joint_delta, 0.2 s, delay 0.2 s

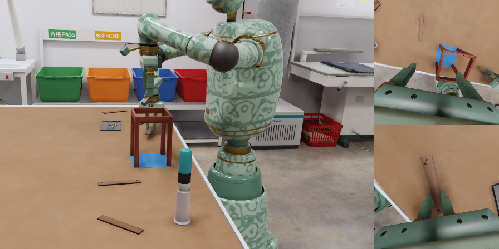R joints 80 36 -105 114 -140 84 -14, 384 -127 35, 1 4 -100, 96 -29 0, 22. L joints 102 61 -80 110 -126 125 8, 450 294 302, -1 -4 -100, 3 -100 4, 98. Torso joints 310. Base. Camera 604 1670 588, -20 -94 -28, -98 20 5

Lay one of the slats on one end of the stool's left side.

R496610617560684318285494 L333505685515695326722490 T501 B500500500
